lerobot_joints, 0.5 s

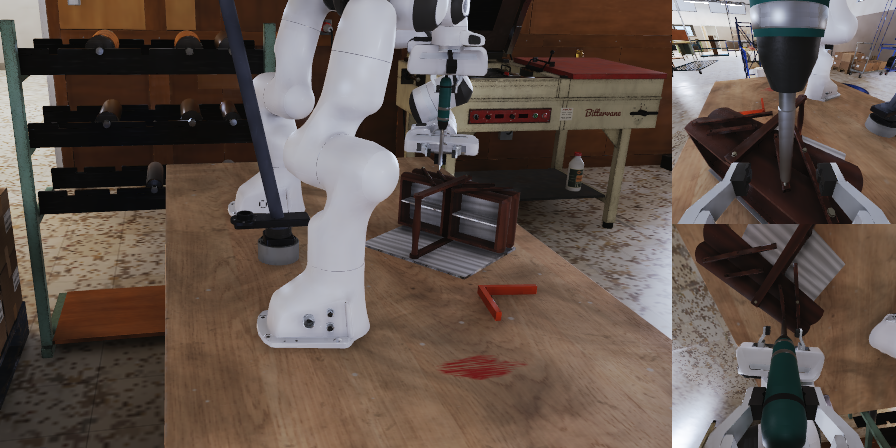R joints 30 14 25 93 -6 74 -19, 452 133 389, 1 0 -100, -97 26 -1, 30. L joints -18 18 20 134 67 87 29, 461 148 212, -34 -93 -14, -94 34 0, 56. Camera -231 -1581 674, 22 91 -34, 98 -22 3
{"right_j1.pos": 29.7, "right_j2.pos": 14.0, "right_j3.pos": 24.7, "right_j4.pos": 93.2, "right_j5.pos": -6.3, "right_j6.pos": 74.3, "right_j7.pos": -19.2, "right_grip.pos": 38, "left_j1.pos": -17.9, "left_j2.pos": 17.7, "left_j3.pos": 20.5, "left_j4.pos": 134.5, "left_j5.pos": 67.1, "left_j6.pos": 86.6, "left_j7.pos": 29.0, "left_grip.pos": 70}

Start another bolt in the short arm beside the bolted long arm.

{"right_j1.pos": 29.7, "right_j2.pos": 14.1, "right_j3.pos": 24.7, "right_j4.pos": 93.5, "right_j5.pos": -6.3, "right_j6.pos": 73.9, "right_j7.pos": -19.2, "right_grip.pos": 0, "left_j1.pos": -17.9, "left_j2.pos": 17.7, "left_j3.pos": 20.5, "left_j4.pos": 134.5, "left_j5.pos": 67.1, "left_j6.pos": 86.6, "left_j7.pos": 29.0, "left_grip.pos": 70}
